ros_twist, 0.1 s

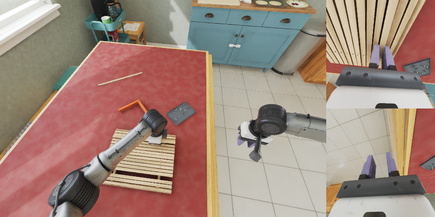R 330 -421 129, 0 0 -100, 57 82 0, 30. L 496 -92 44, -1 -1 -100, 89 -45 -1, 11. Base. Head -20 54. Camera 229 -25 679, 55 -20 -81, -34 -94 0

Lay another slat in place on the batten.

right_twist: {linear: {x: 0.000, y: 0.000, z: 0.000}, angular: {x: 0.00, y: 0.00, z: 0.00}}
right_gripper: {position: 0.030}
left_twist: {linear: {x: 0.000, y: 0.000, z: -0.017}, angular: {x: 0.00, y: 0.00, z: 0.00}}
left_gripper: {position: 0.000}
cmd_vel: {linear: {x: 0.000, y: 0.000}, angular: {z: 0.00}}
head: {pan: 0.00, tilt: 0.00}
